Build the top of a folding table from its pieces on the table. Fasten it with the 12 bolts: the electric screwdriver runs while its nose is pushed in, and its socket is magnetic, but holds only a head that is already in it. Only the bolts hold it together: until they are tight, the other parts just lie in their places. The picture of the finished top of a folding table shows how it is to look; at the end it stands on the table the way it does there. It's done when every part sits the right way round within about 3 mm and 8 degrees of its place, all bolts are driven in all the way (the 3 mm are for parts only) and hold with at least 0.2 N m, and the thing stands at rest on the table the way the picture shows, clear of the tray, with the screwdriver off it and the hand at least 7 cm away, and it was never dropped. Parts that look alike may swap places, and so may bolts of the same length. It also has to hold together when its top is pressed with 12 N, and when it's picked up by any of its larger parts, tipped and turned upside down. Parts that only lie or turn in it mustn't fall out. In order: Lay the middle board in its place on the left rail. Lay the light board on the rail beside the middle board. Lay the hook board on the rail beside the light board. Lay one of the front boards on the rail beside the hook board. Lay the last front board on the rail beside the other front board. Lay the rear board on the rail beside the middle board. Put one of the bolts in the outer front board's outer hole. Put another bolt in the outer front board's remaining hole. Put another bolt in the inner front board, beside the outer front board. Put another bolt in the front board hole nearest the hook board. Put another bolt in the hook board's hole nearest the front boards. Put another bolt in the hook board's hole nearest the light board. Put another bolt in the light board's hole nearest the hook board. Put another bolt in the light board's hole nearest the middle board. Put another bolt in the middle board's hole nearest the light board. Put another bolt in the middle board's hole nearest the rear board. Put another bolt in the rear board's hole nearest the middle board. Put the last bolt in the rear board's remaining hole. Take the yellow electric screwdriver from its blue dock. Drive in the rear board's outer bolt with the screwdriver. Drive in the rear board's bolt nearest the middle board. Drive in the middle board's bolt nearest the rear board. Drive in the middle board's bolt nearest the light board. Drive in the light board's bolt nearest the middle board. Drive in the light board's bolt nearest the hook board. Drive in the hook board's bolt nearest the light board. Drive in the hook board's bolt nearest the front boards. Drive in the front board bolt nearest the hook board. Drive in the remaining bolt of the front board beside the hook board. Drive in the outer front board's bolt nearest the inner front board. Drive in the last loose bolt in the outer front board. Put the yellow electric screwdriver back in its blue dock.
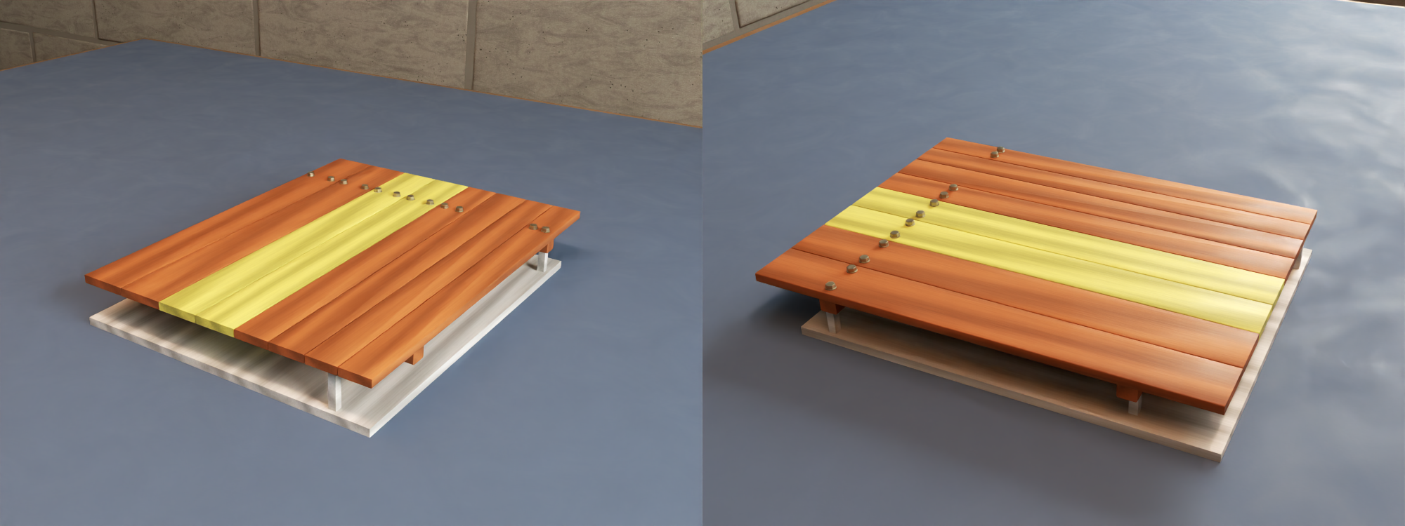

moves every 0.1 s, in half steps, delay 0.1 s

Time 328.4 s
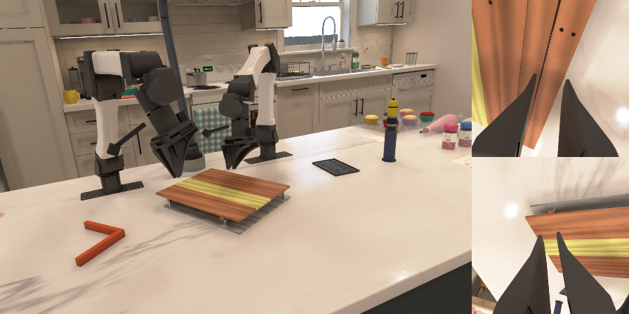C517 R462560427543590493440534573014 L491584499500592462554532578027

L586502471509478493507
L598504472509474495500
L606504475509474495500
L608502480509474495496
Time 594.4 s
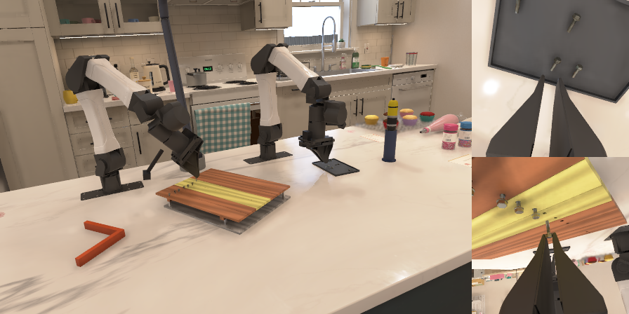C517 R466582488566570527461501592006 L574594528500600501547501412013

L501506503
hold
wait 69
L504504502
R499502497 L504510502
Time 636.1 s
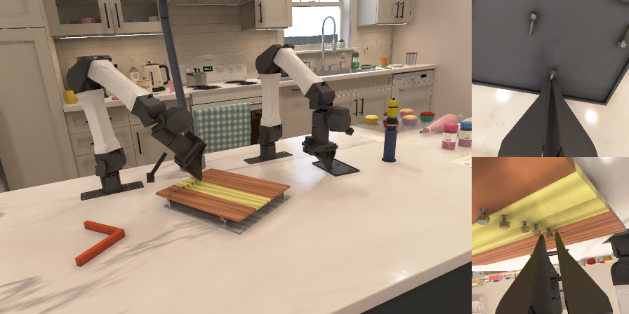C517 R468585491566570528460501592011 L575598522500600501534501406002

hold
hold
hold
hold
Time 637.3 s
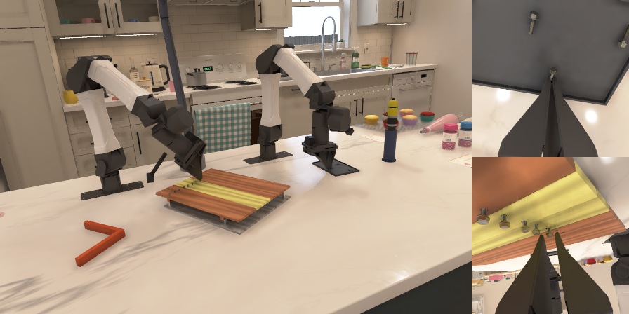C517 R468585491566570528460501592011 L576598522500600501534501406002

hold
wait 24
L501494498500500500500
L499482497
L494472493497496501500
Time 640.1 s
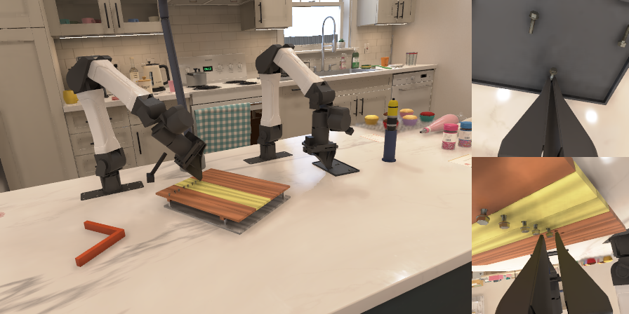C517 R468585491566570528460501592011 L575597522499600502534502406002

L486468492497488503500
L472474490500476506500
L457480489504466512500
L442486489506454516500
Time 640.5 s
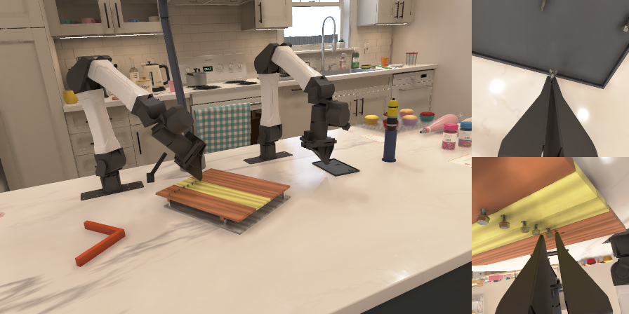C517 R468585491566570528460501592011 L571593521496600501545503411002

L433490489509448519500
L425492488514444519500
L422488489516444518500
L421484491519444517500
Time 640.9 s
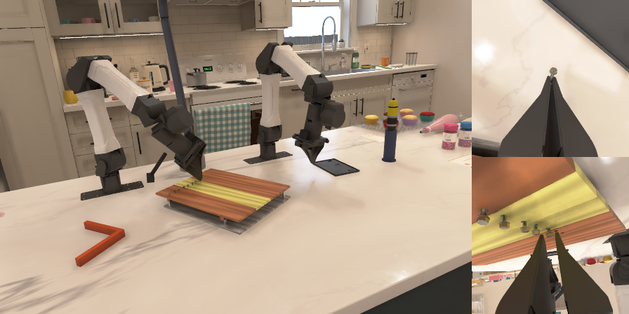C517 R468585491566570528461501592011 L558591518483598505572516433002

L422480496522444516500
L418478494524446514500
L414476494527446513500
L414474494528448510500
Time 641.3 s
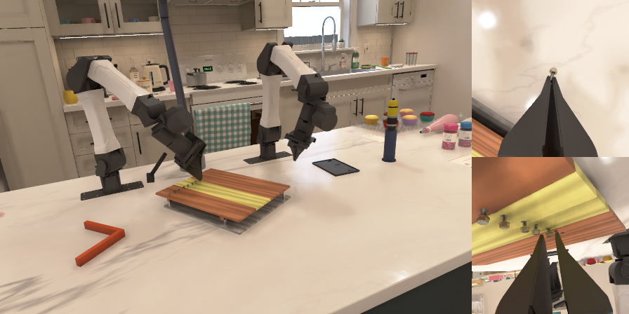C517 R468585491566570528460501592011 L542587517470595510589532468002

L415470495531448509500
L415468491534448508500
R502500501 L418468490537450505500
R502490501 L420468490540450504500
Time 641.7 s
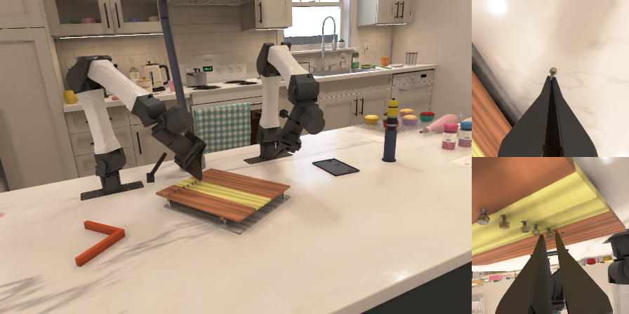C517 R468585492566570528460501592011 L525581516460590517592539509002

R504480500499502497500 L423468492540452504500
R517468501498506495500 L428472490540452504500
R531462504497510492500 L439480485537452505500
R547458507498516488500 L452492480534448508500
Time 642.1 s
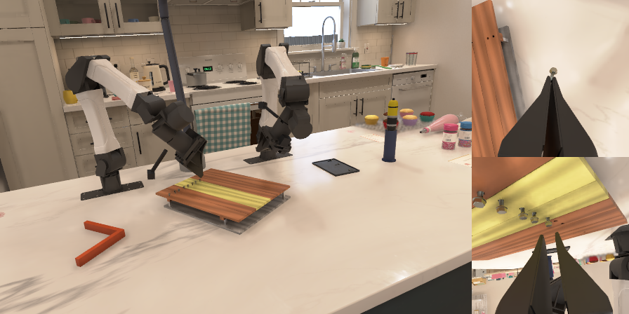C517 R469582492568569526463502593011 L510575514451583526581533549002

R559458509500522485500 L466504477528446510500
R576452516502528479500 L472510478527446513500
R584448526506530474500 L480512474528446516500
R584446533510530472500 L486512472530446517500
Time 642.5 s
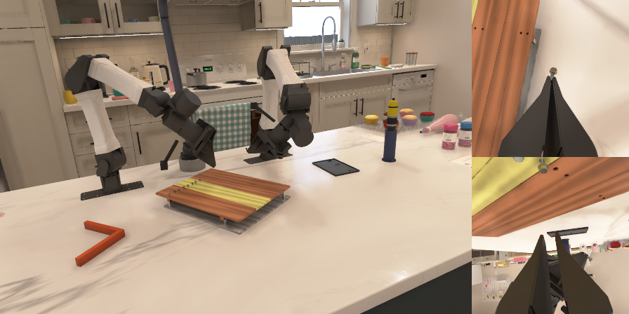C517 R481574494578561514479504598011 L504576510436574520554525580002

R574448535513526473500 L490510472531448519500
R565460531514520478500 L494508474531450519500
R557474524512514481500 L499506471530450521500
R548490516507508488500 L502506475528454520500
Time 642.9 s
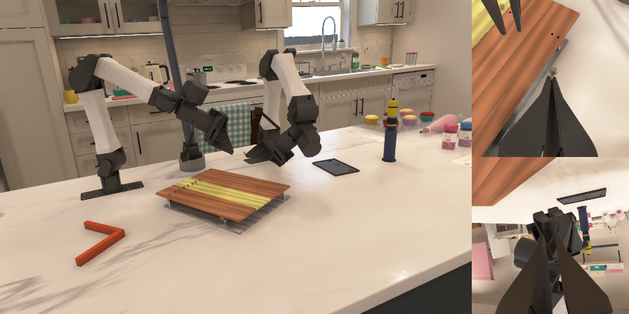C517 R495565500588547505496498600011 L502578504422562509520511597002

R537500509503504493503 L503506477525462517500
R526504504 L503506482520474515500
R518502503501500498500 L502504486513484510500
L501502492507490505500
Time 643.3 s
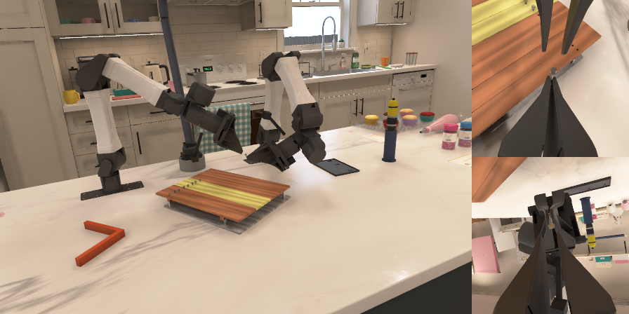C517 R501566502590543504498496600014 L502578500415552499497497600002

R506498500
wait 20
R504500502
R506502500
R510504498
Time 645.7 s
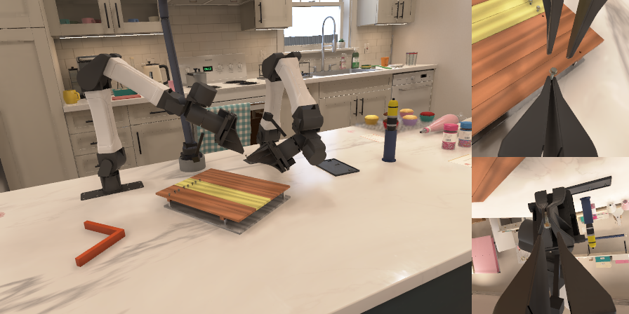C517 R502566502590543504498496600014 L502579499414552498494494600002

R513508501503500499500
R516508502
R516506502
R512502498
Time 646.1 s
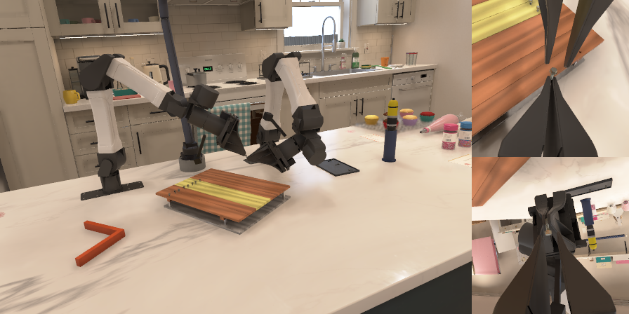C517 R503568502590543504498495600014 L502579499414552498494494600002

hold
hold
R506496502
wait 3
R506496500
R506496502
hold
R504496502501500498497
hold
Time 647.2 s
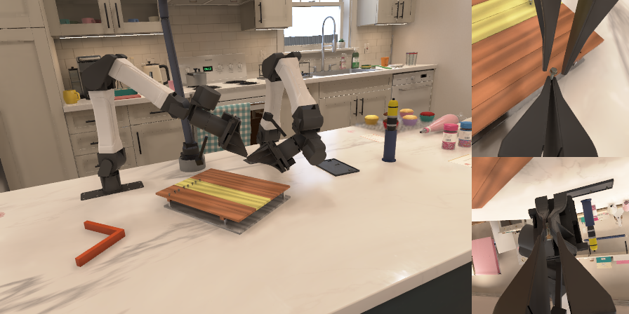C517 R504569502590543504498495600014 L502579499414552498494494600002

R504498502501500498497
hold
R504498502501500498497
hold
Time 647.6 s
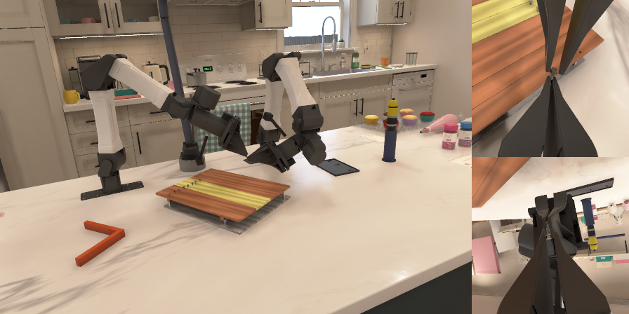C517 R505568502590543504498495600006 L502579499414552498494494600002

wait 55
L501500498499498502514
L501500498499498502507
hold
L500500500500500500497
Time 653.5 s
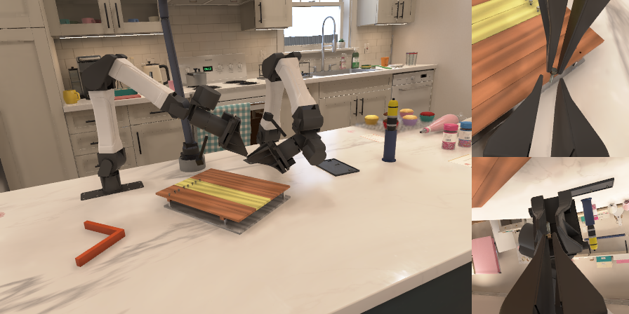C517 R505568502590543504498495600006 L502579499414551498494495600016

R501498503 L503500499
R497494501 L509498499501500498497
R492490503 L513496499
R480492500497496501500 L526496500500500496500
